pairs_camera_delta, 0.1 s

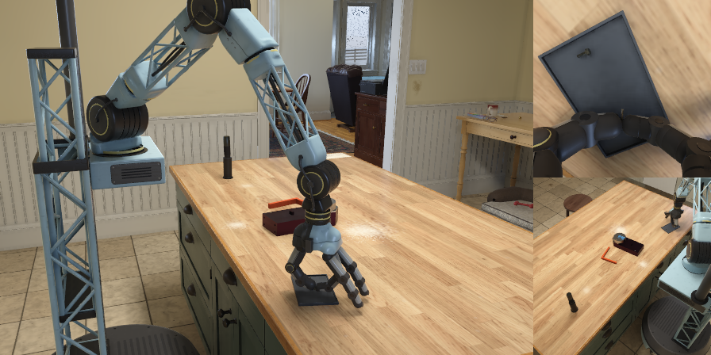R 119 271 1213, 0 96 27, 91 11 -39, 0, tips 0 -13 158, 30 113 166, 0 10 160, -30 113 166. Camera 1362, 0 -96 -26

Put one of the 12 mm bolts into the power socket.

position x=+0 y=-4 z=+1 rotation rx=-0.4 ry=+0.2 rz=+0.3 thumb thumb_x=+0 thumb_y=+2 thumb_z=-1 index index_x=+0 index_y=+0 index_z=+0 middle middle_x=+0 middle_y=-3 middle_z=-1 ring ring_x=+0 ring_y=+0 ring_z=-1
